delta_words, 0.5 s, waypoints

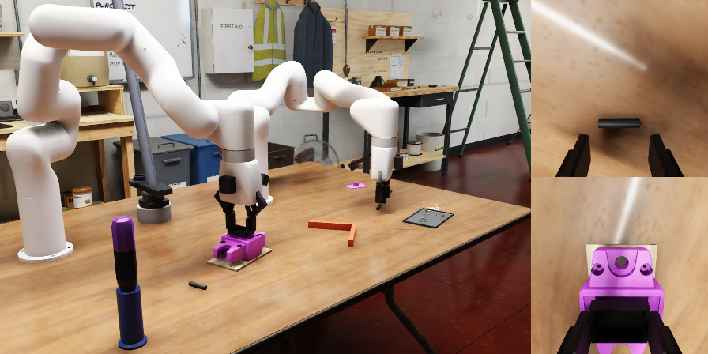R -65 383 1124, 0 100 1, 83 0 -56, 51. L 355 422 1483, 1 100 0, 38 -1 92, 53. Camera 472, 0 24 97, 100 2 0

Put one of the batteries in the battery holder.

R down 8 near 2 tipaway 1 close 10 L right 0 cw 1
